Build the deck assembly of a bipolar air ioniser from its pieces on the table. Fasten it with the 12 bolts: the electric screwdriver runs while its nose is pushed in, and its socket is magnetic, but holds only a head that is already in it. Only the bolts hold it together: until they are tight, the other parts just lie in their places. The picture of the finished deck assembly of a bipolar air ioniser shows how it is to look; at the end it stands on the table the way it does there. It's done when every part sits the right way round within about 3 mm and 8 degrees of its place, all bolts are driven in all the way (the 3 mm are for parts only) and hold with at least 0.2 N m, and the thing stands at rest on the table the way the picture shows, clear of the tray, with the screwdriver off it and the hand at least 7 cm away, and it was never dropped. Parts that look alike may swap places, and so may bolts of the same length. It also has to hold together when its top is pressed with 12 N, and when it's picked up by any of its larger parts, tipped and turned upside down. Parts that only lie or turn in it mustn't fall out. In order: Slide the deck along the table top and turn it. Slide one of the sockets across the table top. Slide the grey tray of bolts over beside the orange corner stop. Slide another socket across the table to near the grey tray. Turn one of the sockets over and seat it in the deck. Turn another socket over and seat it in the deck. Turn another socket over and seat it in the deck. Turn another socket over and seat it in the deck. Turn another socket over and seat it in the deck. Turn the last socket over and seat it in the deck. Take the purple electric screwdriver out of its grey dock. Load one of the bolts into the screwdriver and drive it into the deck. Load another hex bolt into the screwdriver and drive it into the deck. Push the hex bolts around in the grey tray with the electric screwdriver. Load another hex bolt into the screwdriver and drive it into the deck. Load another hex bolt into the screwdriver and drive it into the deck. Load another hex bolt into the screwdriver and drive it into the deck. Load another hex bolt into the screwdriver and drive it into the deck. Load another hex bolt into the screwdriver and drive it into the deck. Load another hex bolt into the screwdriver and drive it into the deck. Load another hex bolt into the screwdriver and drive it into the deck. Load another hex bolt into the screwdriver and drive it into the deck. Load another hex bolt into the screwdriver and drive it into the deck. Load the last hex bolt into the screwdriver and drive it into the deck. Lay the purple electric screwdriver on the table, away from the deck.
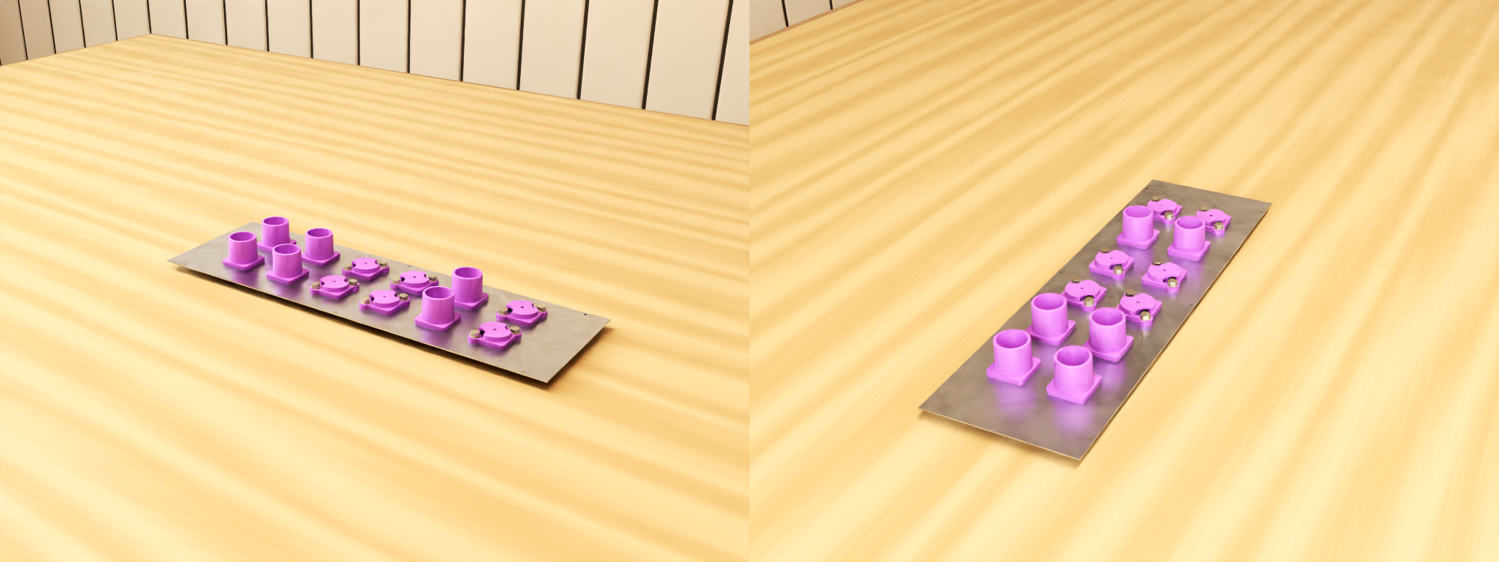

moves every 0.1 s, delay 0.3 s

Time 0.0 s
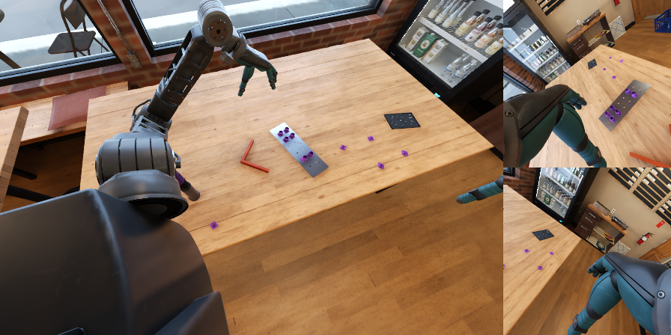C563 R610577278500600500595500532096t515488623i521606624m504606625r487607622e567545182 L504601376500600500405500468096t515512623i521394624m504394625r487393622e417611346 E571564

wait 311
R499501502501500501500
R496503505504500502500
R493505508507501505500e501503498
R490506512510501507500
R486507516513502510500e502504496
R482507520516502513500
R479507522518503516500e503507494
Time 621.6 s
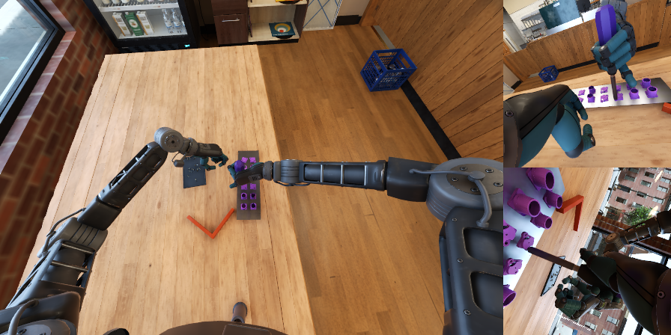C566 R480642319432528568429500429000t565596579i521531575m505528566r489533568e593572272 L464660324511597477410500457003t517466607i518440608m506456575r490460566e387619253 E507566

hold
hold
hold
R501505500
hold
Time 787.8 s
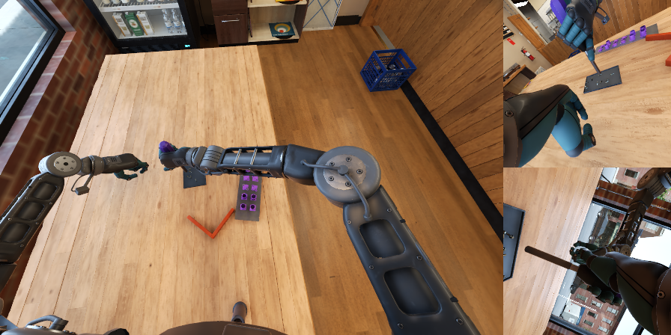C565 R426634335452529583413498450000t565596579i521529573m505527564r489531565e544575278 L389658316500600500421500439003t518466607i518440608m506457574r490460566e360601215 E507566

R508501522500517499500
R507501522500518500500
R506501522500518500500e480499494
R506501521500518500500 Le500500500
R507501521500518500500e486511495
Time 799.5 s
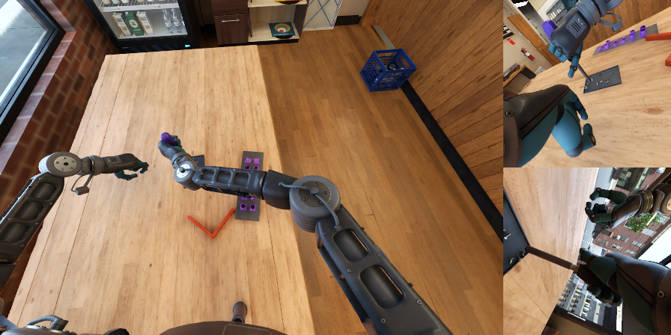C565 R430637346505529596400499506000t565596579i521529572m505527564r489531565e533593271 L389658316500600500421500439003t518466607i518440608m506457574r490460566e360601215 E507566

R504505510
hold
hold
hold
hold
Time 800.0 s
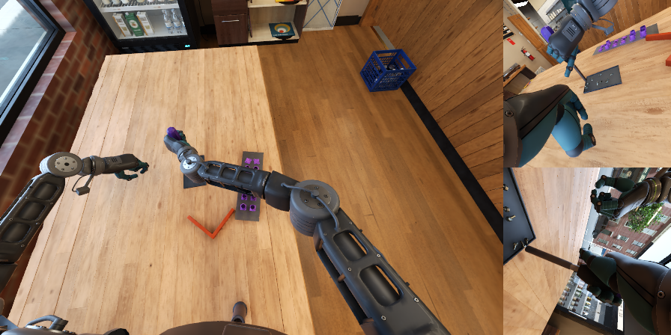C566 R435640354505529596400499505000t565596579i521529572m505527564r489531565e536598272 L391659317500600500421500439003t518466607i518440608m506457574r490460566e363603216 E507566

R500500500
hold
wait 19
R500502500e499505498
R500505500
R500506500e498509496
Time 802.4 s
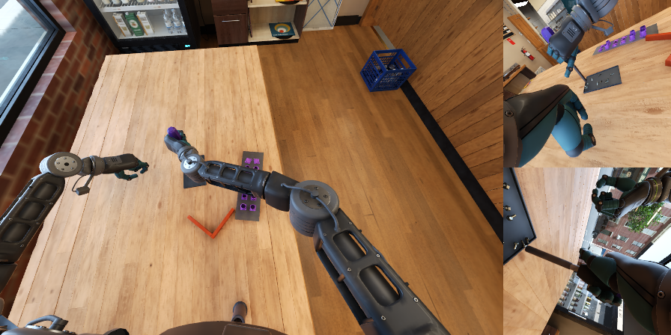C566 R433638348505529596400499506000t565596579i521529572m505527564r489531565e533596266 L389657312500600500421500439003t518466607i518440608m506457574r490460566e361601210 E507566

R499506500
hold
hold
hold
R500500500
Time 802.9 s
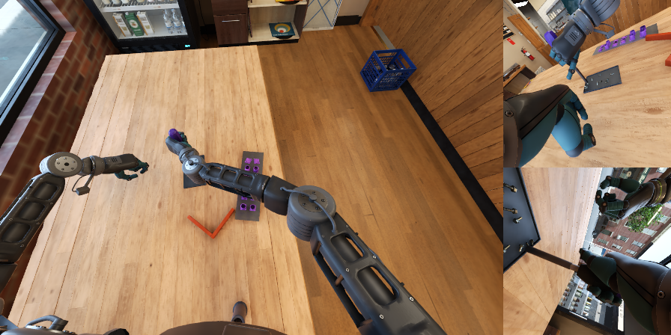C566 R433641348505529596400499506000t565596579i521529572m505527564r489531565e533600264 L389657311500600500421500439003t518466607i518440608m506457574r490460566e361601210 E507566

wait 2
R500500500e500505498
R500501500
R500502500499500500500e499506497
R499502500
R499502500
hold
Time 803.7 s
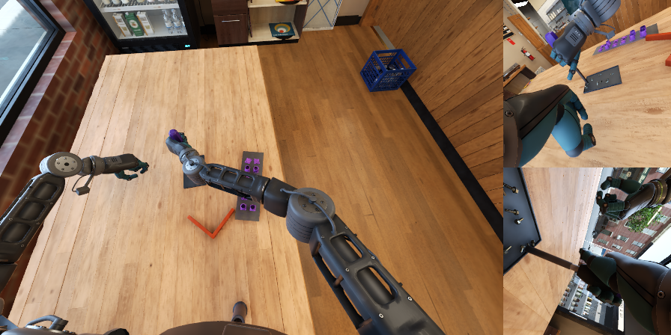C566 R433642348505529596400499506000t565596579i521529572m505527564r489531565e533602263 L389657311500600500421500439003t518466607i518440608m506457574r490460566e361601210 E507566

R500502501
R500502501
R500502500
R500499500
hold
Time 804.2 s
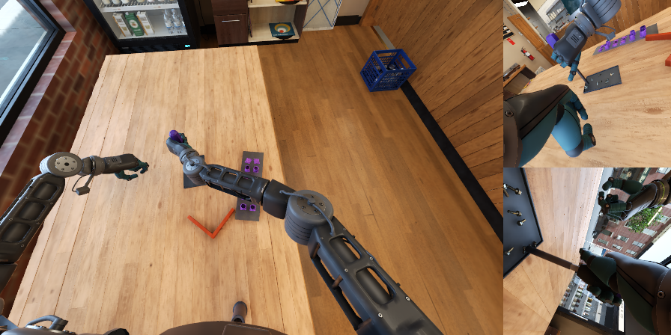C566 R433643348505529596400499506000t565596579i521529572m505527564r489531565e532603262 L389657312500600500421500439003t518466607i518440608m506457574r490460566e361601210 E507566

hold
hold
hold
hold
R500500500
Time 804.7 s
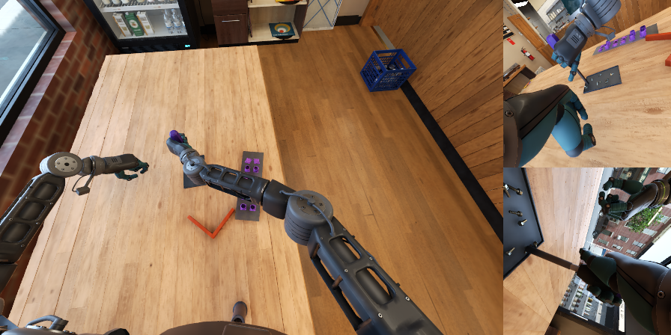C566 R433643348505529596400499505000t565595579i521529572m505527564r489531565e532603262 L389657312500600500421500439003t518466607i518440608m506457574r490460566e361601210 E507566

R501500498
R503500492
R505500487
R505500485e513511498
R505499486
R505497487
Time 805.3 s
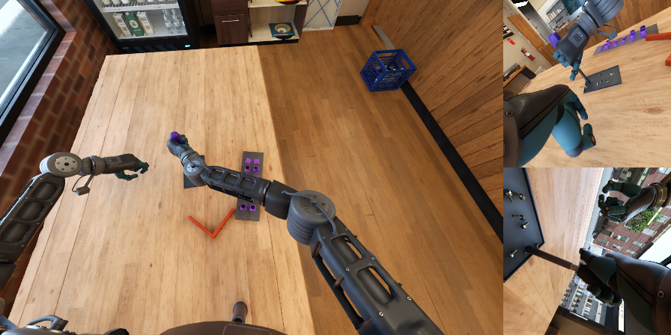C566 R436645351505529596400499505000t565596579i521529572m505527564r489531565e538606268 L391659317500600500421500439003t518466607i518440608m506457574r490460566e363603216 E507566

R504493490
R501487496
R499484500
R499490501
hold
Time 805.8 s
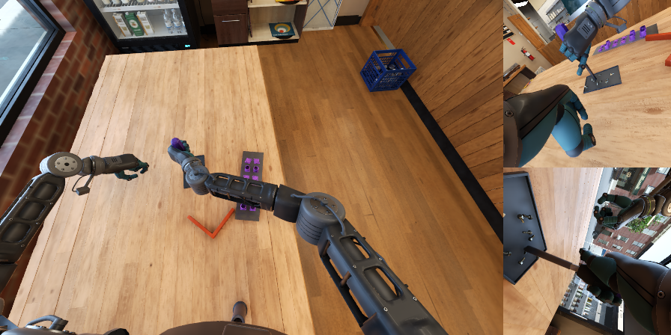C566 R436640339505529596400499505000t565595579i521529572m505527564r489531565e541607263 L389657311500600500421500439003t518466607i518440608m506457574r490460566e361601211 E507566

hold
hold
hold
hold
hold
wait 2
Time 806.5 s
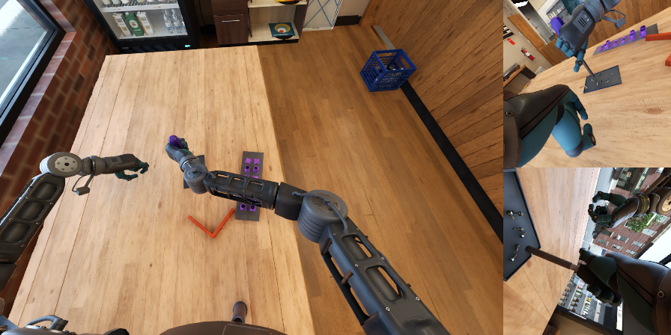C566 R436638340505529596400499505000t565595579i521529572m505527564r489531565e541606263 L389657312500600500421500439003t518466607i518440608m506457574r490460566e361601210 E507566

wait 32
R498499499499497500500
R495499496500490500500
R493499494500484500500
R492499494499482500500
R491499494499482500500
R490499494500482500500
R491500494499482500500
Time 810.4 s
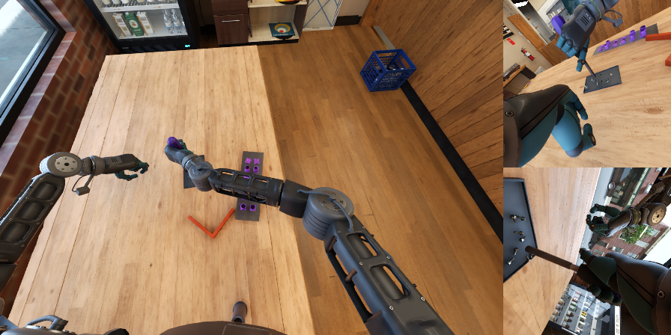C566 R432638337486529595401499486000t565595579i521529572m505527564r489531565e546604265 L389657312500600500421500439003t518466607i518440608m506457574r490460566e361601210 E507566

R492499494499482500500
R492500495499483500500
R493503495500485500500
R495504497500490500500
R498502499499495500500
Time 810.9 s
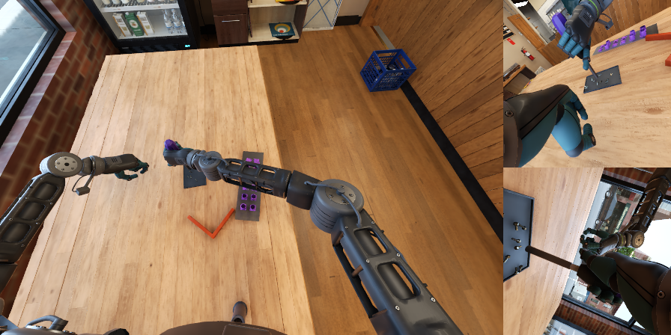C566 R426638333454529584412499452000t565595579i521529572m505527564r489531565e548599268 L389657312500600500421500439003t518466607i518440608m506457574r490460566e361601210 E507566

R499500500
hold
hold
hold
hold
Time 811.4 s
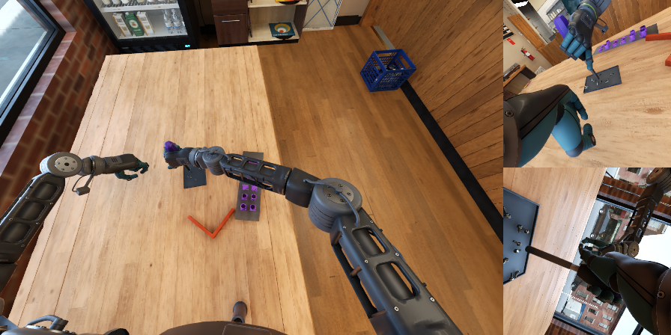C566 R425639332448529580416499446000t565595579i521529572m505527564r489531565e546599268 L389657312500600500421500439003t518466607i518440608m506457574r490460566e361601210 E507566

R500499500500500499500
hold
hold
hold
hold
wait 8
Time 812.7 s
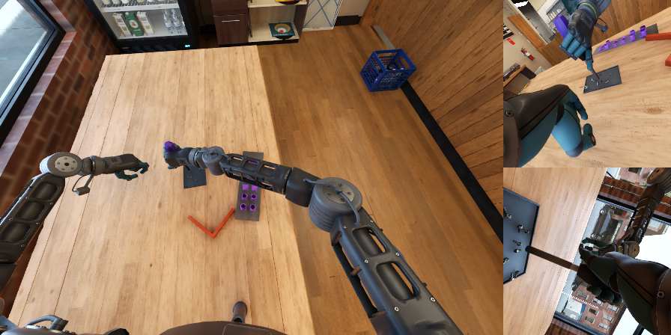C566 R425639332448529580416500446000t565595579i521529572m505527564r489531565e546598268 L389657312500600500421500439003t518466607i518440608m506457574r490460566e361601210 E507566

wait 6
R499502500
R499504500
R498505500
R498505500
hold
R500501500
hold
hold
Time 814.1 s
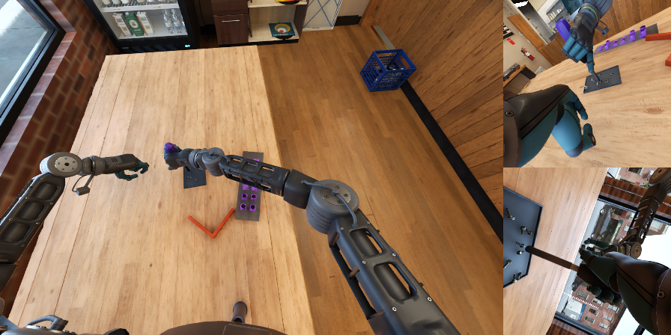C566 R424641332448529580416500446000t565595579i521529572m505527564r489531565e545600267 L389657312500600500421500439003t518466607i518440608m506457574r490460566e361601210 E507566

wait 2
R500500500
R500501500
R500502500
hold
R500501500
R500502500
R500502500
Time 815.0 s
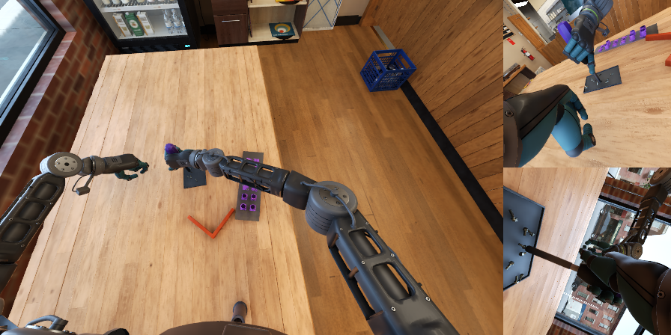C566 R424642332448529580416500446000t565595579i521529572m505527564r489531565e545601267 L389657312500600500421500439003t518466607i518440608m506457574r490460566e361601210 E507566

R500502500
hold
R500499500
hold
hold
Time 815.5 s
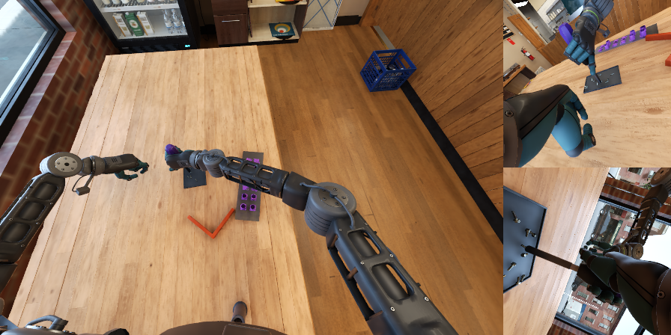C566 R424643332448529580416500446000t565595579i521529572m505527564r488531565e545601266 L389657312500600500421500439003t518466607i518440608m506457574r490460566e361601210 E507566

hold
hold
hold
hold
R501500500
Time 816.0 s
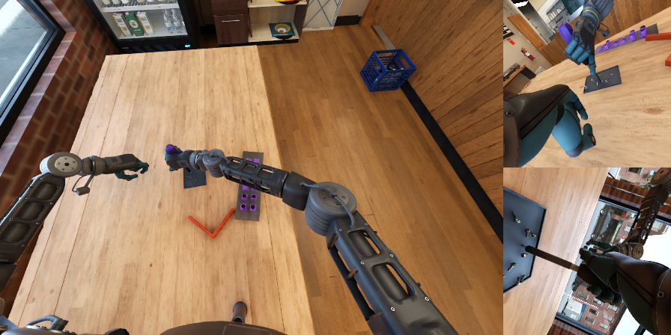C566 R424643332448529580416500446000t565595579i521529572m505527564r489531565e545601267 L389657312500600500421500439003t518466607i518440608m506457574r490460566e361601210 E507566

R506500498
R511500496
R514500495
R514500495
R513500495r500502495
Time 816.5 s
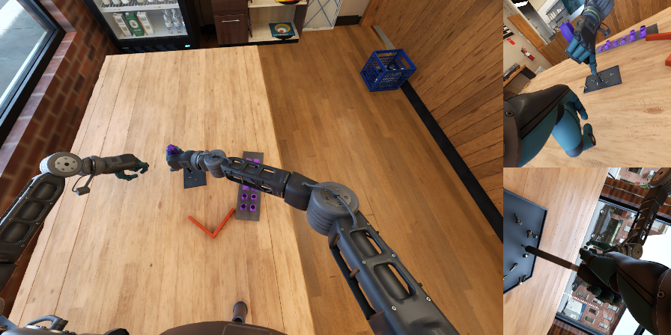C566 R427643331448529580416500446000t565595579i521529572m505527564r489531565e548601267 L389657312500600500421500439003t518466607i518440608m506457574r490460566e361601210 E507566

R513500495
R513500495
R513499495
R511497495r500502495
R509493497
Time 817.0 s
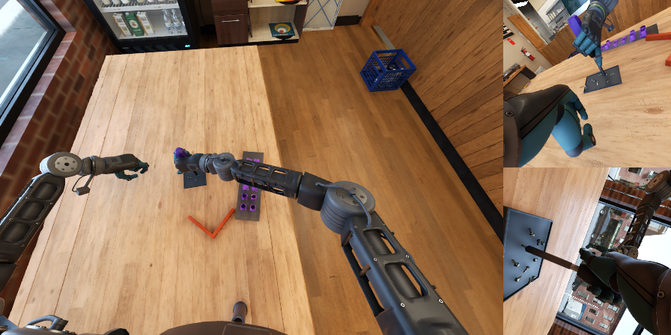C566 R434643328448529580416500446000t565595579i521529572m505527564r488530565e557602267 L389657312500600500421500439003t518466607i518440608m506457574r490460566e361601210 E507566

R505487499
R501484500
R499489500
hold
R500500500
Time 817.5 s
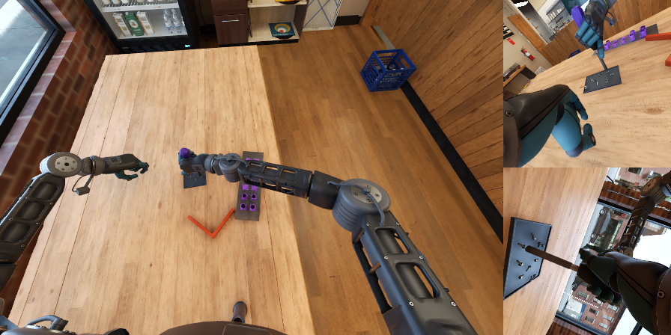C566 R438638327448529581416500446000t565595579i521529572m505527564r488530565e563598269 L389657312500600500421500439003t518466607i518440608m506457574r490460566e361601210 E507566

hold
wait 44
R499499500
R488498500499494500500
R476498499499487500500
R473500499500485500500
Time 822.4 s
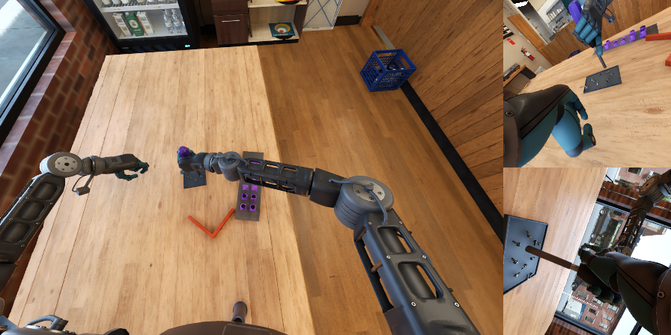C566 R438638327448529580416500446000t565595579i521529572m505527564r489530565e562598269 L389657312500600500421500439003t518466607i518440608m506457574r490460566e361601210 E507566

R478503499500488499500
R488504499499493499500
R496501499
hold
hold
